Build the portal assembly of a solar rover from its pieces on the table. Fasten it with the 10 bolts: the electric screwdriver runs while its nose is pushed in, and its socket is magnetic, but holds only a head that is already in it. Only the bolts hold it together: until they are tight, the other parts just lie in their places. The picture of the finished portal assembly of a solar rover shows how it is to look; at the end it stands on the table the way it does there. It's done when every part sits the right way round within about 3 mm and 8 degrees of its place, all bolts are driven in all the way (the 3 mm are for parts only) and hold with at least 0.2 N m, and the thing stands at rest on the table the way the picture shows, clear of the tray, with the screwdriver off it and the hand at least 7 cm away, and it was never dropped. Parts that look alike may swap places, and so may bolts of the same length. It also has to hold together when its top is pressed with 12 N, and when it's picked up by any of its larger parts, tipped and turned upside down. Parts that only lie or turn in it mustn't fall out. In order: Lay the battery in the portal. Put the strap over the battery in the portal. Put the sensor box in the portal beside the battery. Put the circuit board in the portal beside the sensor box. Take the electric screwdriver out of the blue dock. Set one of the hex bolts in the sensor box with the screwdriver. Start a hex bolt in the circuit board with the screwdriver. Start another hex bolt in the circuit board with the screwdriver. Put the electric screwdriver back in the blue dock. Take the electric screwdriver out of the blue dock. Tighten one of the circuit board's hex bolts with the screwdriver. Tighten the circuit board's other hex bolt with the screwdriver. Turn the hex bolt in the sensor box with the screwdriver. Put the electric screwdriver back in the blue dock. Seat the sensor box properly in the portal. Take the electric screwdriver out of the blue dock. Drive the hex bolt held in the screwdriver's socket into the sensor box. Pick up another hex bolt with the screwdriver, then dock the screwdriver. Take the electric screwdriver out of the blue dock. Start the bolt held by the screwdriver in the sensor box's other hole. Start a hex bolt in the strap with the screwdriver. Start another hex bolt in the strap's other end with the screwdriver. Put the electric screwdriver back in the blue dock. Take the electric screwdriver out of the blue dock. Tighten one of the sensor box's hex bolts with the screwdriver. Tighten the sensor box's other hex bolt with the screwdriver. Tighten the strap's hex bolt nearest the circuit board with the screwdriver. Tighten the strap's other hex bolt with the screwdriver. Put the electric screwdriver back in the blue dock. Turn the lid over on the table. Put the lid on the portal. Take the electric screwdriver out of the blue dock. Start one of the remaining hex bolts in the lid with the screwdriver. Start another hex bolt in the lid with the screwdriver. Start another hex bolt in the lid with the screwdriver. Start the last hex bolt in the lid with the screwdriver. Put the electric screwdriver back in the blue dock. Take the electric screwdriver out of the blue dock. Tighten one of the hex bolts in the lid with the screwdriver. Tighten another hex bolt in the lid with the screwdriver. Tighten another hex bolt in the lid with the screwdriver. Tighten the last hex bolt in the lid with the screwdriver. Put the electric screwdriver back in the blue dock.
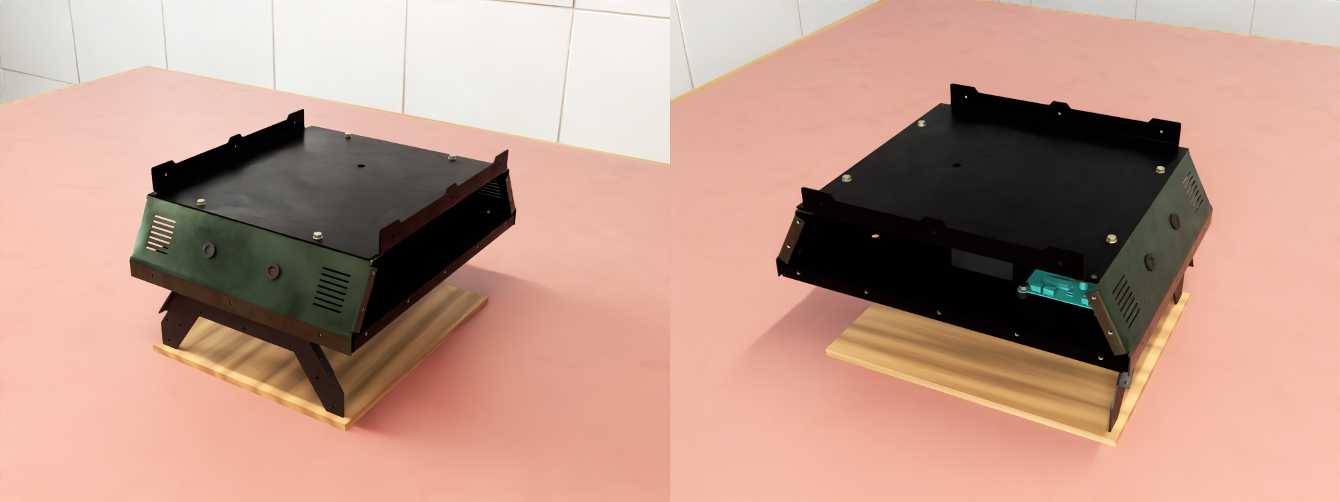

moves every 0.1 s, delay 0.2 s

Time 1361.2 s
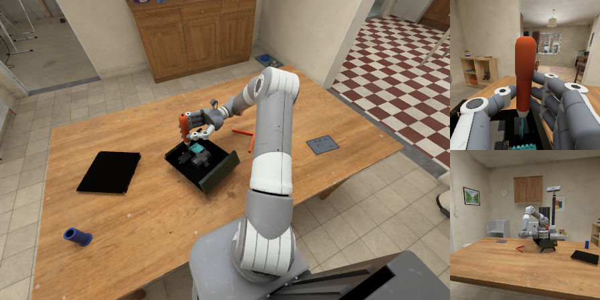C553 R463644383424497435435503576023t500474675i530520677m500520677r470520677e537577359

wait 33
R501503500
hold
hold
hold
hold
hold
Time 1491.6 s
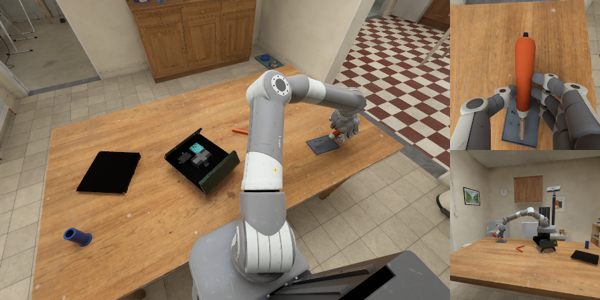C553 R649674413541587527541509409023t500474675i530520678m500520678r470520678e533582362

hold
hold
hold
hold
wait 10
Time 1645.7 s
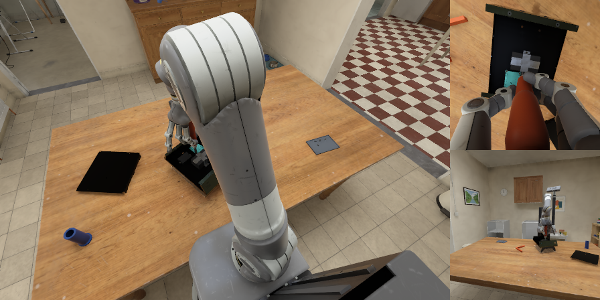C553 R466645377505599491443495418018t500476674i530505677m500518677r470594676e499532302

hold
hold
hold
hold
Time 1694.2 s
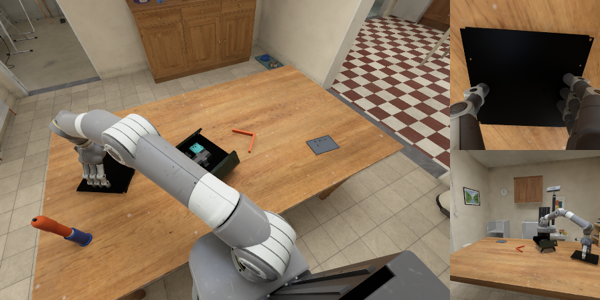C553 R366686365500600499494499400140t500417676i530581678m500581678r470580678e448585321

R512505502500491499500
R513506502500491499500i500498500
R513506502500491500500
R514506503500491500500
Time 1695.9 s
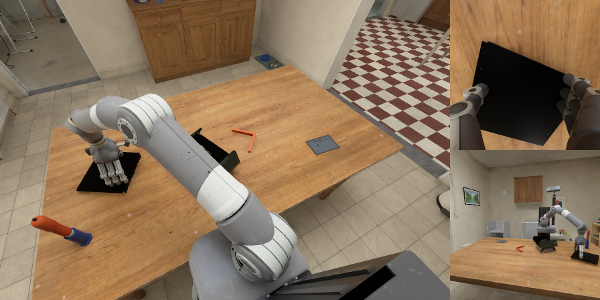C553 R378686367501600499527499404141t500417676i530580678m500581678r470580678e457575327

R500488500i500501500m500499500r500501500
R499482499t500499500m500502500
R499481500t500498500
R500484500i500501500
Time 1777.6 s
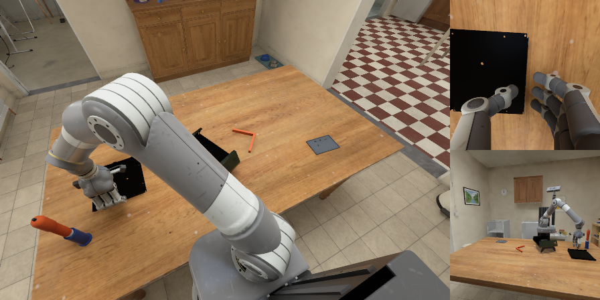C553 R389680329501600500541499409025t500475675i530524678m500523678r470523678e465552305

R499516499
R499517498
R500515498
R501511499
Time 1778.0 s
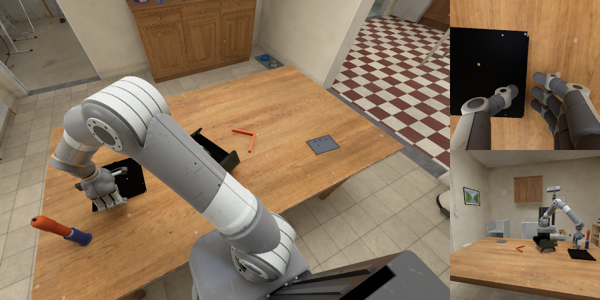C553 R389684329501600499541499409025t500475675i530524678m500523678r470523678e463554306

R501507499
R501505499
R500503500
hold
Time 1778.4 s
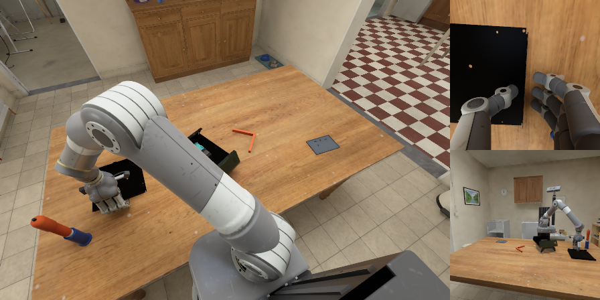C553 R389690328501600499541499409025t500475675i530524678m500523678r470523678e461556307

Rt500499501
hold
Rt500498501
Rt500503500i500496500m500496500r500496500
Rt500504500
Ri500496500m500496500r500496500
Rt500504500i500496500m500496500r500496500
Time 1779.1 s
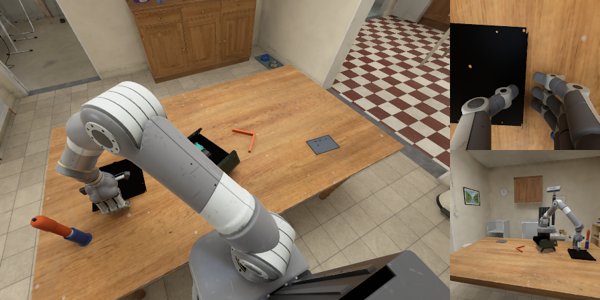C553 R389690328500600500541500409024t500476675i530523678m500523678r470523678e461556307

Rt500504500i500496500m500496500r500496500
Ri500496500m500496500r500496500
Rt500499500i500496500m500496500r500496500
Ri500496500m500496500r500496500
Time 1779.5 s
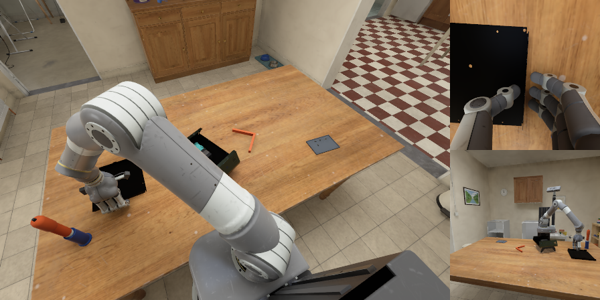C553 R389690328500600500541500409015t500479675i530518678m500517678r470518678e461556307

Ri500496500m500496500r500496500
Ri500495500m500496500r500496500
Ri500495500m500496500r500496500
Rt500499500i500495500m500495500r500495500
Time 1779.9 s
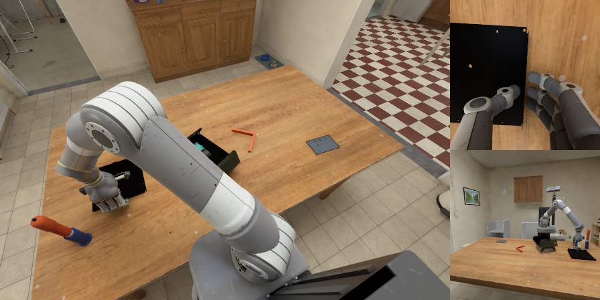C553 R389690328500600500541500409011t500479675i530513678m500513678r470513678e461556307

Rt500501500i500500499m500500499r500500499
Rt500505499i500499499m500499499r500499499
Rt500507498i500498499m500499499r500499499
Rm500497499r500498499
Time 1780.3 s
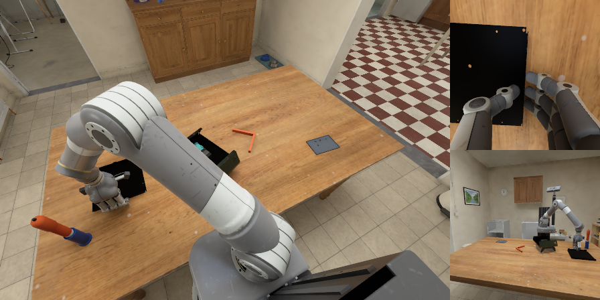C553 R389690328500600500541500409008t500478675i530509678m500509678r470509678e461556307

R500501500500500500500i500497499r500497499
R500498500502500501500t500503499i500497499m500497499
R500495500505500503500t500503499i500497499r500497499e502491486
R501492499509500504500t500504499i500497499m500497499
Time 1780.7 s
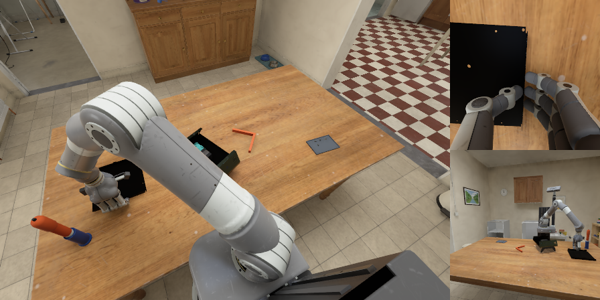C553 R389690328500600500541500409001t500484673i530508677m500508677r470508677e461556307

R501489498511500505500t500505499i500497499r500497499
R501489498511500505500i500497499m500497499
R501487498510500504500t500506498i500496499m500496499r500496499
R500481499508500503500t500508497
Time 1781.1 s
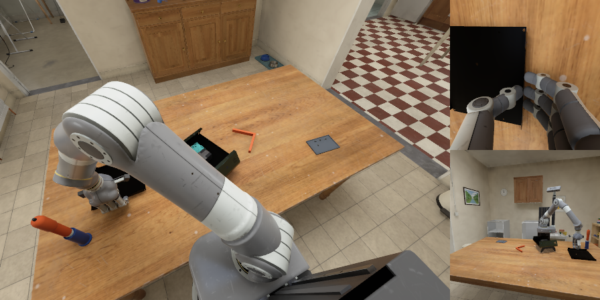C553 R389687328494599514540515410000t500485674i530507677m500507677r470507676e462551299

R500478500505500502500t500509496i500495498m500495498r500495498
R501482501503500501500t500510496i500494498m500494498
R500488500t500511495i500493497r500494498
R500494500t500512495
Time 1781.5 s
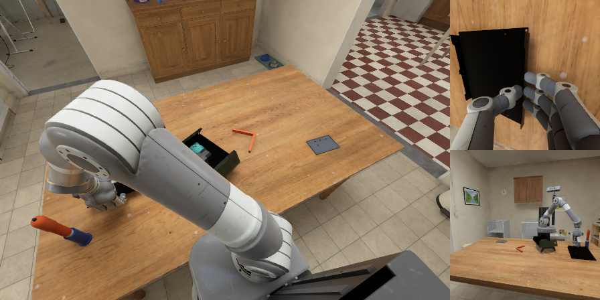C553 R389679328489597523539526412000t500484674i530507677m500507677r470507677e466546290

Rt500513494m500493497r500493498
R500499500t500514494i500492497r500493497
R500499500501500500500t500515494m500492497r500492497
Rt500516493i500492497
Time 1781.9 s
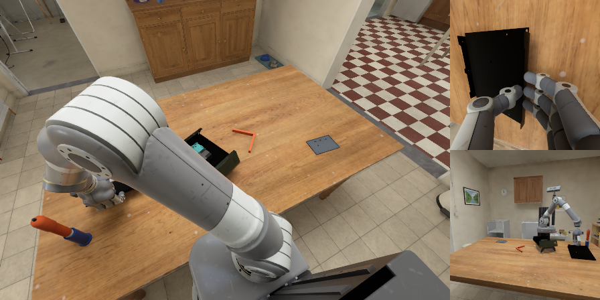C553 R389677328489597524539526412000t500484674i530507677m500507677r470507677e467544289

R500500500t500517492i500491496m500491496
Rt500518492r500491496
Rt500518491i500490496m500490496
Rt500519491r500490496
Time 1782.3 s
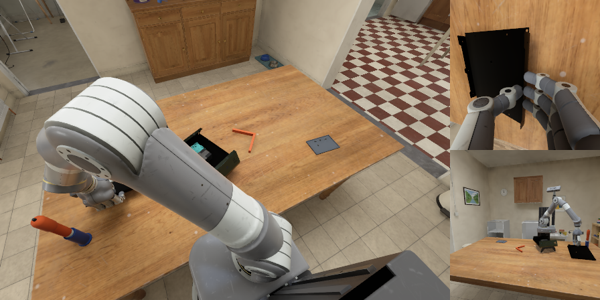C553 R389677328490596524539526412000t500484675i530507678m500507677r470507677e467544289

hold
Rt500520490i500489495m500489495r500489495
Rt500521489
Rt500522489
Ri500488495r500489495
Rt500523489m500488495r500488495
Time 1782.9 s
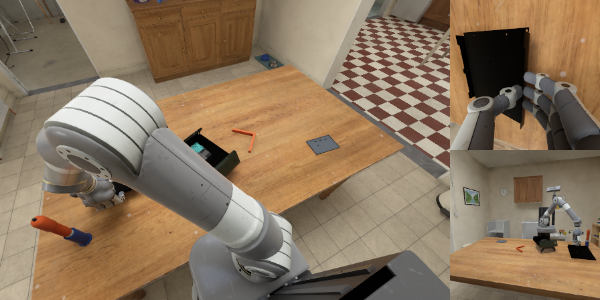C553 R389677328490596524539526412000t500484675i530506678m500506677r470506677e467545289

Rt500523487i500488494m500488494
Rt500524487i500487494
Rr500488494
R500499500501500501500r500487494
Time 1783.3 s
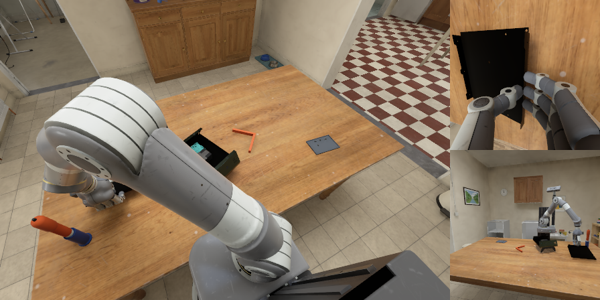C553 R389677328490596524539526412000t500485674i530506678m500506677r470506677e467545289

Rt500523488
hold
hold
hold
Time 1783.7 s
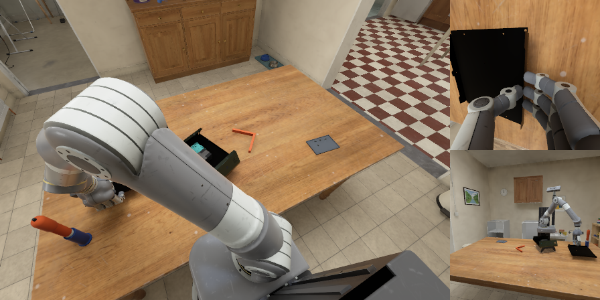C553 R389677328489596525539527412000t500485674i530506677m500506677r470506677e467544289

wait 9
Rm500488495
Ri500488495
hold
hold
Ri500488494
hold
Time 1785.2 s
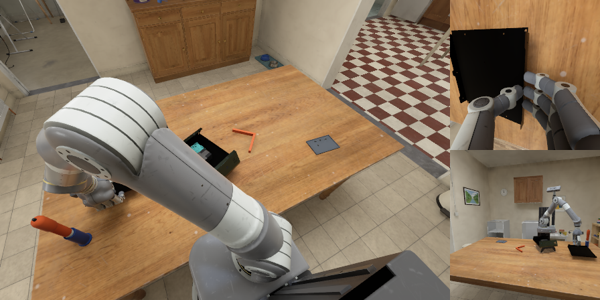C553 R389677328489596525539527412000t500485674i530506678m500506677r470506677e467544289

hold
hold
hold
hold
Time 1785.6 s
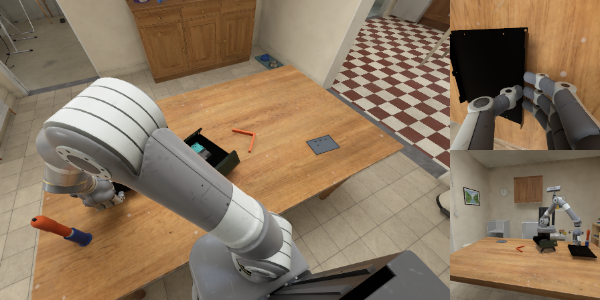C553 R389677328489596525539527412000t500485674i530506677m500506677r470506677e467544289

hold
hold
hold
hold
hold
Rt500524488
hold
hold
hold
hold
hold
hold
hold
hold
hold
hold
hold
hold
hold
hold
hold
hold
hold
hold
Ri500489495
hold
hold
Rt500524487
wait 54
Rr500488495
hold
hold
Rr500488494
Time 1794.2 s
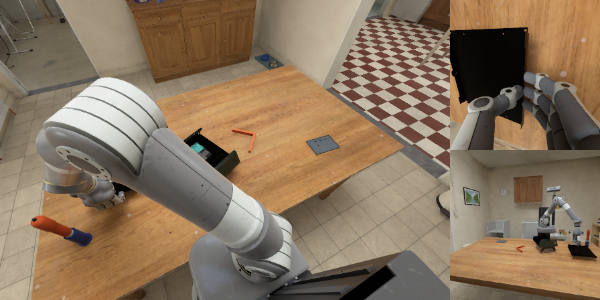C553 R389677328489596525539527412000t500485674i530506678m500506677r470506677e467544289

hold
hold
hold
hold
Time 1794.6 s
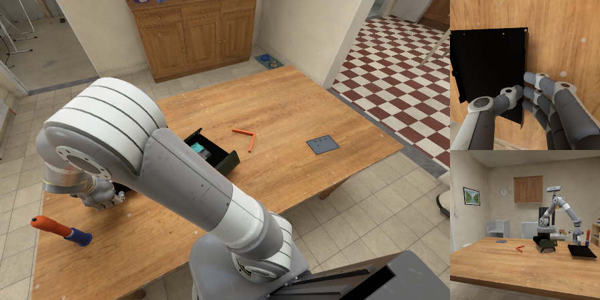C553 R389677328489596525539527412000t500485674i530506678m500506677r470506677e467544289

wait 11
Ri500490496
hold
Ri500489495m500488494
hold
hold
hold
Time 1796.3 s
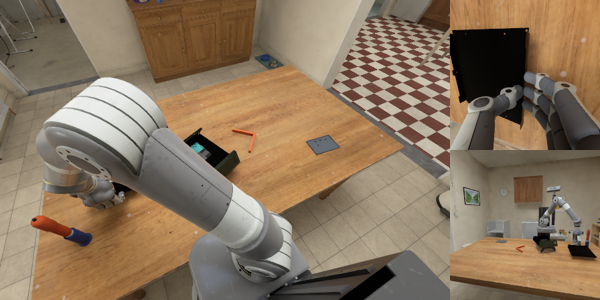C553 R389677328489596525539527412000t500485674i530506678m500506678r470506677e467544289

hold
hold
hold
hold
hold
hold
hold
Rr500489495
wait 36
Ri500488494
hold
hold
Ri500489495
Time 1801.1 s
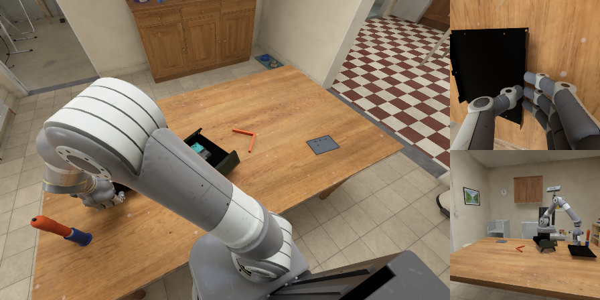C553 R389677328489596525539527412000t500485674i530506678m500506677r470506677e467544289

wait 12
Rt500525486
hold
hold
hold
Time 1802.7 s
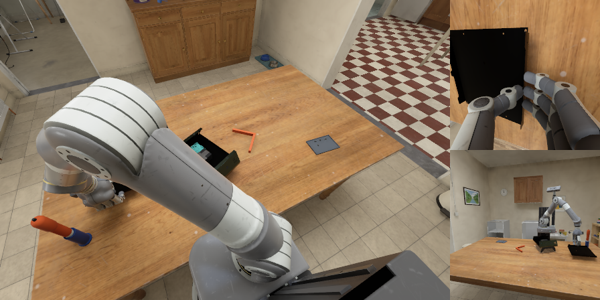C553 R389677328489596525539527412000t500485674i530506678m500506677r470506677e467544289

hold
Rt500524487
hold
hold
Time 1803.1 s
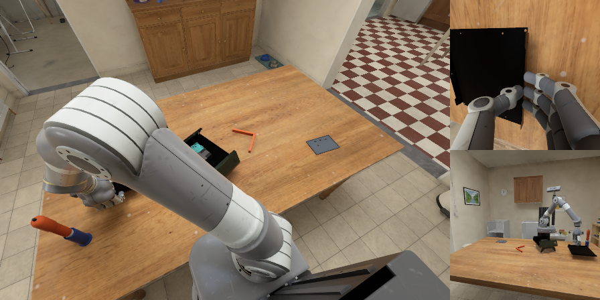C553 R389677328489596525539527412000t500486674i530506678m500506677r470506677e467544289

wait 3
R503496500500501500500
R507489501500503500500
R512480503501505500500
R517470506501507501500
R521463507501508501500
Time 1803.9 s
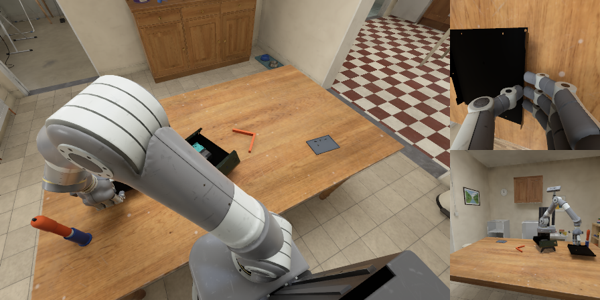C553 R391675328490596524537526411000t500486674i530506678m500506677r470506677e469543289

R525460507502510500500
R528461507502512499500
R531462507501513500500
R535466509501515500500
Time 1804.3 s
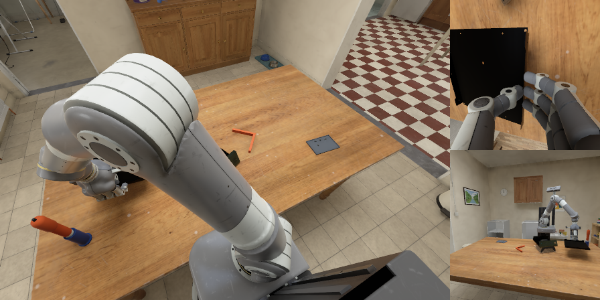C553 R400660331492596527526528408000t500486674i530506678m500506677r470506677e481535286

R536471510502516499500
R538477510502517499500
R542480509502518499500
R545480511502518499500
